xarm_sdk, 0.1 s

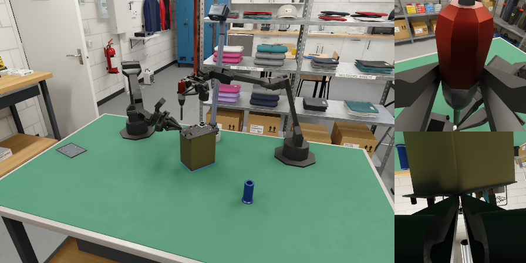R 290 -94 957, -10 95 -29, -99 -9 6, 2. L 288 -80 1130, 82 -48 -32, -50 -86 2, 33. Camera 1341 318 1507, -85 -26 -45, -29 96 0
right.set_servo_cartesian([290.1, -93.5, 956.6, 169.0, 72.9, -95.2])
right.set_gripper_position(21)
left.set_servo_cartesian([287.8, -79.7, 1130.1, 175.9, -71.5, -26.3])
left.set_gripper_position(421)

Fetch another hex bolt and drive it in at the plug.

right.set_servo_cartesian([289.9, -93.7, 956.7, 168.3, 72.8, -95.8])
right.set_gripper_position(0)
left.set_gripper_position(292)
